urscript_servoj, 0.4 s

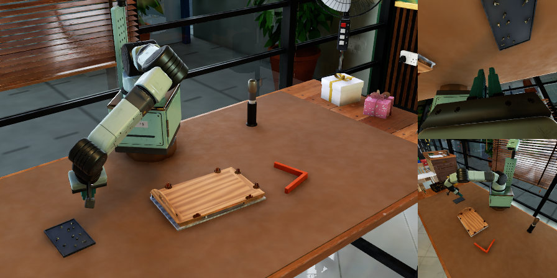R joints 58 75 -55 82 -147 -75 -58, -55 -489 115, -31 48 -82, -84 -54 0, 11. Camera 485 -1601 875, -14 88 -45, 99 15 -2
servoj([1.0100, 1.3139, -0.9607, 1.4253, -2.5598, -1.3016, -1.0065])
rq_move(225)

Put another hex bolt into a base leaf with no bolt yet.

servoj([1.1537, 1.6011, -1.1367, 1.0568, -2.5612, -1.5986, -1.0237])
